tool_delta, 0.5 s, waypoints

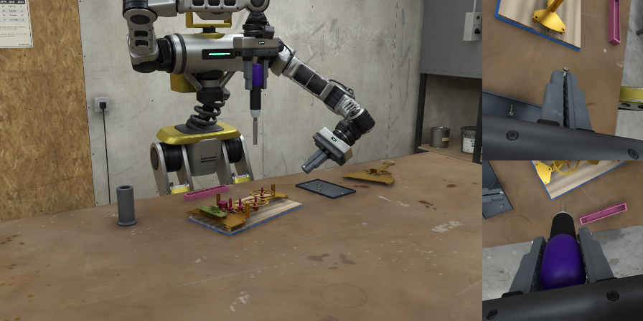R 38 139 1303, 0 100 0, -85 0 -53, 34. L 184 378 1356, -77 58 -28, -57 -40 72, 2. Base. Camera 450, 0 25 97, 100 1 0

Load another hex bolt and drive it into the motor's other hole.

R524420514500500507466 L536515520485542557502 B500500500
